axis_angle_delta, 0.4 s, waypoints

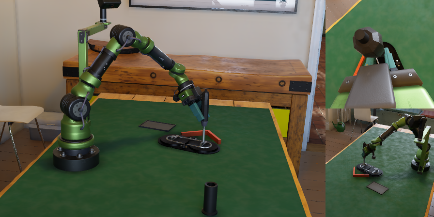R 453 243 893, 54 -34 -77, -53 -85 0, 28. Camera 495 -1532 1449, -11 95 -29, 99 12 3

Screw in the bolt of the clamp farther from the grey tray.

position: 0.0 0.0 -0.8; rotation: -0.04 0.97 -0.22 0.3; gripper: 0.0
